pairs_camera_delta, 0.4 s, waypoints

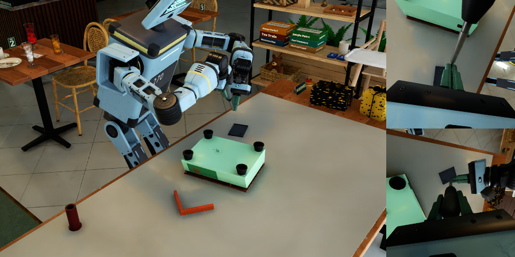R 150 -167 1815, 25 52 82, 36 -83 41, 32. L 198 -98 1951, -19 98 4, -90 -19 39, 2. Base. Camera 1060, -4 -86 -51

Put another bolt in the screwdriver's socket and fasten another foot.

R: position x=+0 y=-2 z=-1 rotation rx=+0.2 ry=+0.0 rz=-0.1 grip=-32 | L: position x=+0 y=-1 z=-1 rotation rx=-0.2 ry=+0.0 rz=+0.0 grip=-2 | base forward=+0 left=+0 turn_left=+0.0
